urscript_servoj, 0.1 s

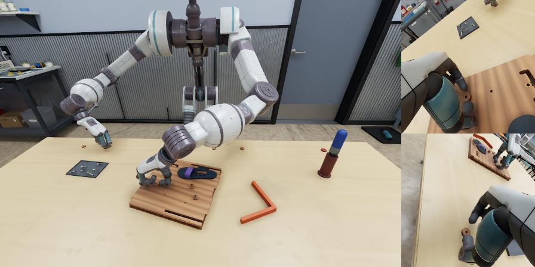R joints 6 59 9 107 89 -65 -57, 500 -464 13, 0 0 -100, 50 86 0, 15, tips 24 33 133, 26 83 135, 9 54 93. L joints 81 17 -67 71 84 -63 -49, 759 -103 21, 0 0 -100, 1 100 0, 14, tips 24 -34 133, 26 -82 135, 9 -55 93. Torso joints 466. Base. Camera 1233 127 550, -85 -9 -52, -8 100 -3
servoj([0.1067, 1.0273, 0.1567, 1.8752, 1.5495, -1.1406, -0.9904]) # right
rq_move(223) # right
set_thumb([0.024, 0.033, 0.133]) # right
set_index([0.026, 0.083, 0.135]) # right
set_middle([0.009, 0.054, 0.093]) # right
servoj([1.4164, 0.2974, -1.1717, 1.2436, 1.4594, -1.1039, -0.8603]) # left
rq_move(224) # left
set_thumb([0.024, -0.034, 0.133]) # left
set_index([0.026, -0.082, 0.135]) # left
set_middle([0.009, -0.055, 0.093]) # left
set_torso([0.466])
set_base([0.000, 0.000, 0.0000])

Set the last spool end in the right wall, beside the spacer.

servoj([0.1022, 1.0218, 0.1540, 1.8743, 1.5445, -1.1356, -0.9945]) # right
rq_move(233) # right
set_thumb([0.024, 0.036, 0.132]) # right
set_index([0.026, 0.081, 0.134]) # right
set_middle([0.009, 0.053, 0.089]) # right
set_base([0.000, 0.000, -0.0001])
